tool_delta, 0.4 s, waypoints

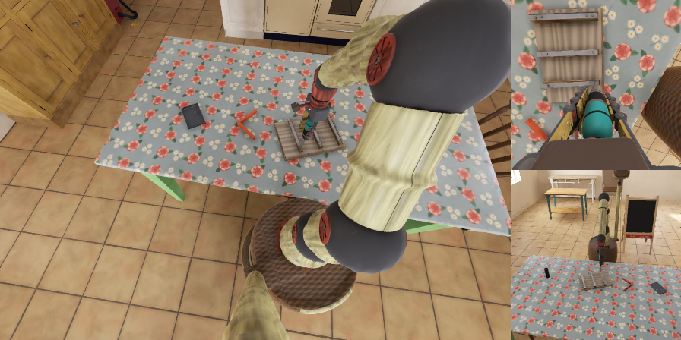R 214 693 480, 0 100 -1, 22 -1 -97, 34. Base. Camera 1623, 0 91 41, 100 0 0

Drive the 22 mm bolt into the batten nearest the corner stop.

R500501503500500500466 B500500500
